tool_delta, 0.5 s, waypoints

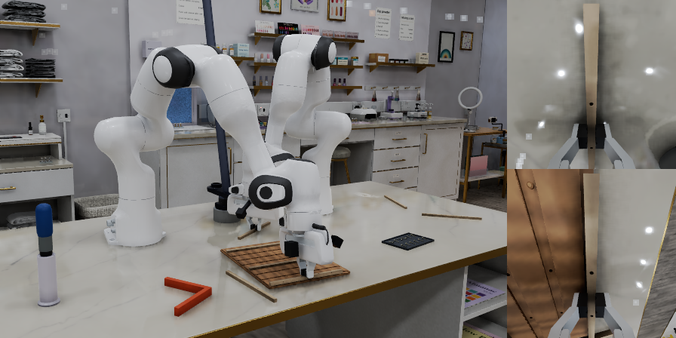R 140 480 1243, 6 99 -15, 43 -16 -89, 8. L 12 491 1681, 1 100 0, -87 1 49, 8. Camera 509, 0 17 98, 100 -1 0

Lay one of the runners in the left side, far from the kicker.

R499498503510500500492 L500500500500500500492
